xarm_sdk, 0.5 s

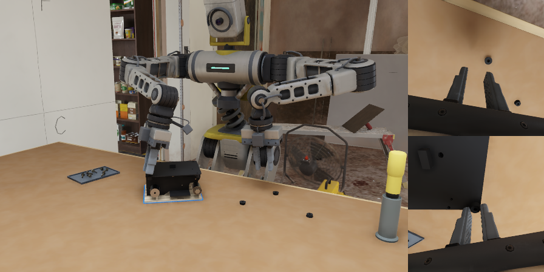R 541 -2 99, 22 -14 -97, 58 82 1, 16. L 326 262 89, -13 7 -99, -6 100 8, 28. Base. Camera 1280 602 418, -84 -48 -23, -50 87 0
right.set_servo_cartesian([541.2, -2.2, 99.2, 179.6, 15.0, 144.6])
right.set_gripper_position(123)
left.set_servo_cartesian([326.0, 261.6, 89.1, 175.6, -7.1, -176.0])
left.set_gripper_position(213)
base.move(0.0, 0.0, 0.0)

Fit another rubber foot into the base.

right.set_servo_cartesian([541.5, -2.2, 99.3, 179.6, 15.0, 144.6])
right.set_gripper_position(87)
left.set_servo_cartesian([312.2, 292.4, 53.9, 178.5, -38.1, -197.9])
base.move(-0.1, 0.0, 0.0)
